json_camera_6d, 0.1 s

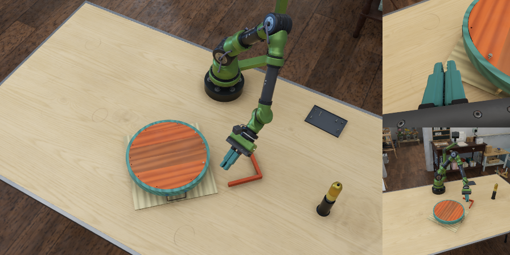R 121 135 1556, -58 81 11, -72 -58 38, 6. Camera 1468, -1 -56 -83
{"arm": {"position": [0.121, 0.135, 1.556], "rotation": [-0.371, -0.142, -0.918, -0.724, -0.575, 0.381], "gripper": 0.006}}

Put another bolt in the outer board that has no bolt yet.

{"arm": {"position": [0.079, 0.146, 1.542], "rotation": [-0.323, -0.225, -0.919, -0.719, -0.573, 0.393], "gripper": 0.000}}
